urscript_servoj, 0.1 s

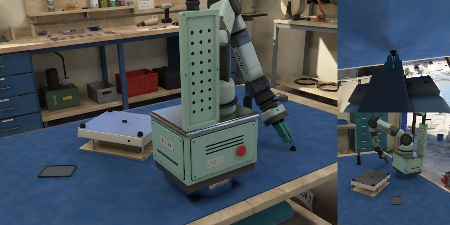R joints 42 64 -25 120 -43 21 -24, 22 -398 40, -63 -12 -77, 17 -98 1, 8. Camera -847 588 608, 82 -46 -34, -50 -86 -5
servoj([0.7376, 1.1102, -0.4406, 2.0872, -0.7429, 0.3602, -0.4269])
rq_move(233)

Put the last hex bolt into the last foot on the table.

servoj([0.7388, 1.1224, -0.4505, 2.0899, -0.7489, 0.3423, -0.4220])
rq_move(255)
